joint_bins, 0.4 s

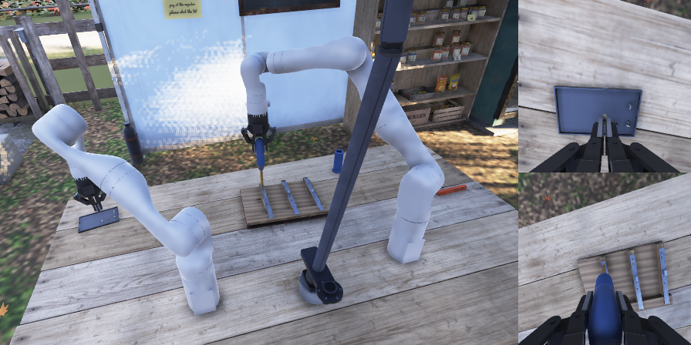R joints 30 42 -20 61 14 80 -65, 507 36 990, -1 -1 -100, -29 -96 1, 32. L joints -48 60 -28 61 27 70 8, 545 692 824, -8 -2 -100, 22 -98 0, 2. Camera -545 268 1596, 81 -17 -56, -24 -97 -5

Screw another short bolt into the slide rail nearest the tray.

128 129 128 131 128 124 128 66 121 124 111 143 120 136 162 0
